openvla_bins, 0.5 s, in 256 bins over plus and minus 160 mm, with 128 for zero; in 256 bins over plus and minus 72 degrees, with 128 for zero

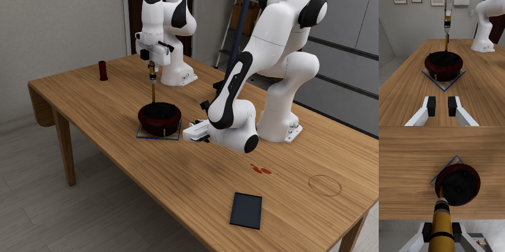R -158 -255 1504, -5 86 51, 66 41 -63, 29. L 24 -9 1362, -65 -25 72, 75 -33 57, 18. Camera 859, 3 -85 -53

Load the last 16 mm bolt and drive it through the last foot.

129 130 126 128 128 128 1 128 128 128 128 128 128 57
